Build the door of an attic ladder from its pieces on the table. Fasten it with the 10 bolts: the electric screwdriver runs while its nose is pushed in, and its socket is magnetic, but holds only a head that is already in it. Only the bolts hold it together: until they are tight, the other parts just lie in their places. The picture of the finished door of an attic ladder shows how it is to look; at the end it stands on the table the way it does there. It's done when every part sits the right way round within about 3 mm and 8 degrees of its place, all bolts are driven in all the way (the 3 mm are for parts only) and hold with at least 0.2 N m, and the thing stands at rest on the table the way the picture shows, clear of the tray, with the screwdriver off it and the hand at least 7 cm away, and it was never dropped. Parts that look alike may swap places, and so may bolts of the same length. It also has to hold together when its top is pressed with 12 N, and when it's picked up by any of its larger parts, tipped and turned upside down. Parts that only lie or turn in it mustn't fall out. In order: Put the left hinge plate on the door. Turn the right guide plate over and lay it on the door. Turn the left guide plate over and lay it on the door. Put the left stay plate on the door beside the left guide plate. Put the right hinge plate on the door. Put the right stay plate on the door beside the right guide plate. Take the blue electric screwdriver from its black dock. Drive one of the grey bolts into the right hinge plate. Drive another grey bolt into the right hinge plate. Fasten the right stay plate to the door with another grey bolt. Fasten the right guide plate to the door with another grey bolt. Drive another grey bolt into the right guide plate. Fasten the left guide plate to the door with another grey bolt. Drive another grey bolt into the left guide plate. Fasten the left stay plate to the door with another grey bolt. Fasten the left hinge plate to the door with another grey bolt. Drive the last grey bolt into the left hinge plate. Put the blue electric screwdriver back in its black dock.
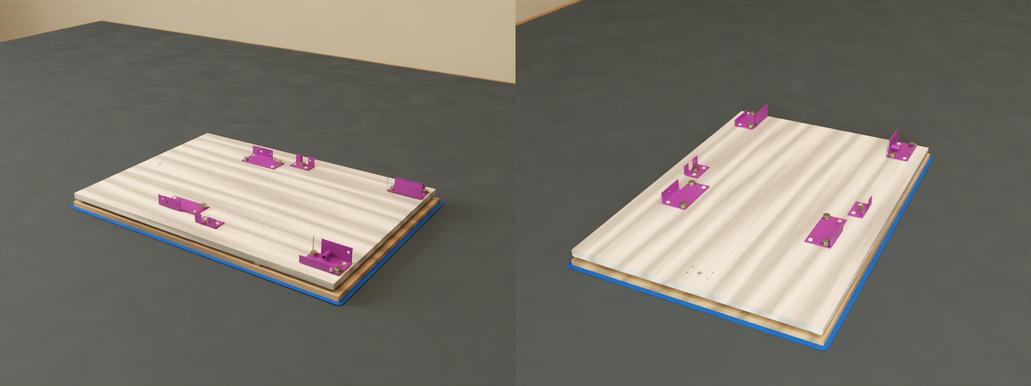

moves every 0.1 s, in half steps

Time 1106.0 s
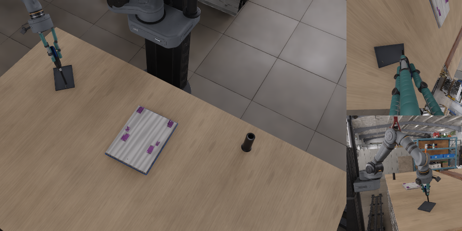C557 R363833545527583451575451457030e389735592

R495530546460514487500
R498534544462516489500
R502536539463516490500
R506536535464516492500
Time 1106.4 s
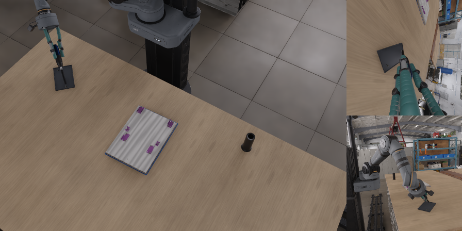C557 R363842556526560424565431467030e379747610

R510536533465518494500
R512534526471518494500
R512528519478512497500
R508522511485508496500
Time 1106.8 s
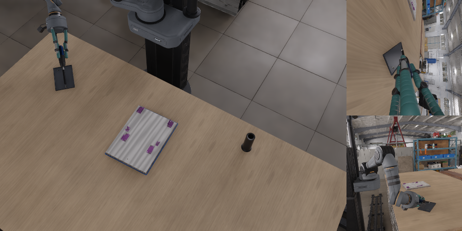C557 R365848560519543412559424475031e373761623

R505514504493504498500
hold
R503500500500500500500
hold
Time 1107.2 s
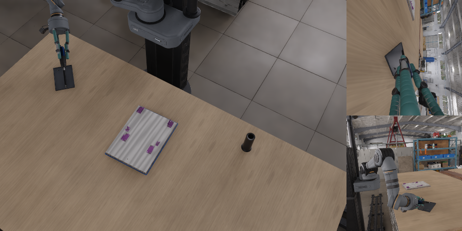C557 R366850561517541410558422476030e372764625

hold
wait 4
R500498500498500501500
hold
hold
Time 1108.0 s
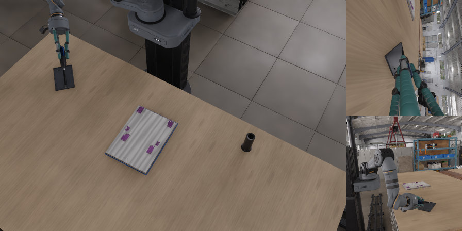C557 R366850561517540410558422476030e372764625

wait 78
R500500500
hold
R500502500499500498500
R500504497
R500506497
